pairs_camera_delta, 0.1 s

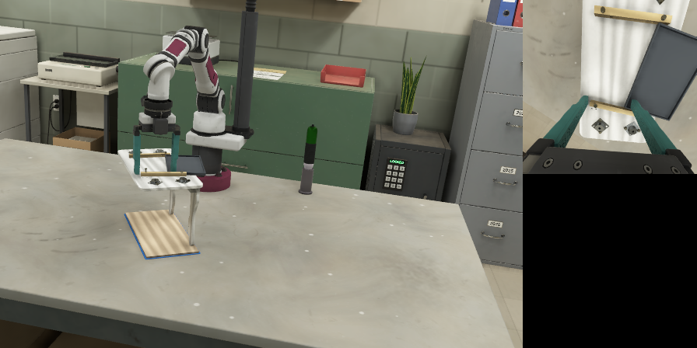R -263 -14 1419, -10 94 32, 91 -5 41, 80. Camera 669, 9 -94 -32

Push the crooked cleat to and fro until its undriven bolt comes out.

position x=+0 y=-3 z=-1 rotation rx=+0.0 ry=-0.1 rz=+0.0
